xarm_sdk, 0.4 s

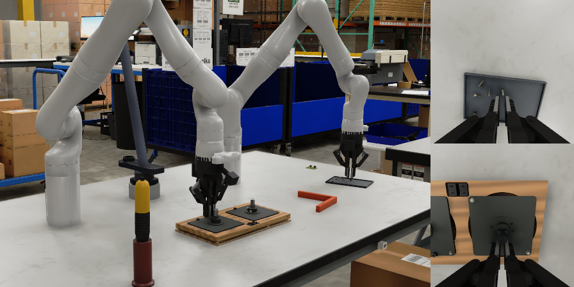R 383 -83 819, 0 0 -100, -1 -100 0, 5. L 357 652 802, 0 0 -100, 93 37 0, 8. Camera 1469 -1156 1275, -69 70 -18, 71 71 1
right.set_servo_cartesian([383.2, -83.0, 819.0, 179.9, 0.3, -0.6])
right.set_gripper_position(53)
left.set_servo_cartesian([357.2, 652.5, 801.8, 180.0, 0.0, 111.7])
left.set_gripper_position(80)

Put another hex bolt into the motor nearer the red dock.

right.set_servo_cartesian([383.2, -83.0, 818.0, 179.9, 0.3, -0.6])
right.set_gripper_position(1)
left.set_servo_cartesian([358.3, 652.6, 797.2, 179.9, 0.0, 114.8])
left.set_gripper_position(90)
